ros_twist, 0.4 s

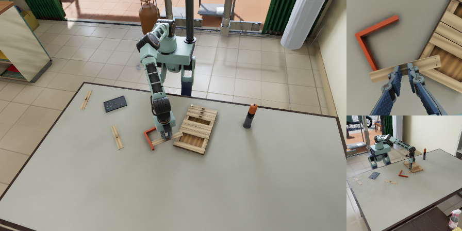R 668 154 86, -6 -4 -100, -56 83 0, 17. Base. Camera 1196 396 1025, -57 -20 -80, -24 97 -8

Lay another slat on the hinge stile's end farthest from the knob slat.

twist: {linear: {x: -0.041, y: 0.188, z: -0.007}, angular: {x: 0.01, y: 0.00, z: -1.05}}
gripper: {position: 0.011}
cmd_vel: {linear: {x: 0.000, y: 0.000}, angular: {z: 0.000}}
